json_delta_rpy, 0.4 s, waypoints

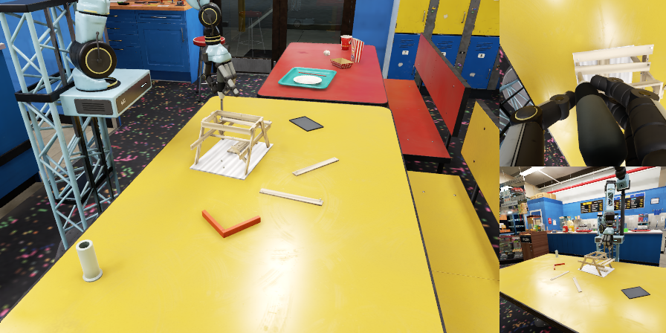R 492 139 242, 7 -1 -100, 90 -42 7, 24, tips 0 -20 175, 30 20 177, 0 28 178, -30 107 171. Base. Camera 826 -1326 729, -12 86 -49, 99 14 -1

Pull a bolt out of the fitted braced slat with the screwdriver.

{"arm": {"position": {"x": 0.1, "y": 0.1, "z": -5.1}, "rotation": {"roll": -0.2, "pitch": -0.4, "yaw": 0.0}, "grip": 0.06, "thumb": {"thumb_x": 0.0, "thumb_y": 22.9, "thumb_z": -9.9}, "index": {"index_x": 0.0, "index_y": -21.9, "index_z": -9.0}, "middle": {"middle_x": 0.0, "middle_y": -23.0, "middle_z": -8.0}, "ring": {"ring_x": 0.0, "ring_y": 0.2, "ring_z": -0.1}}}
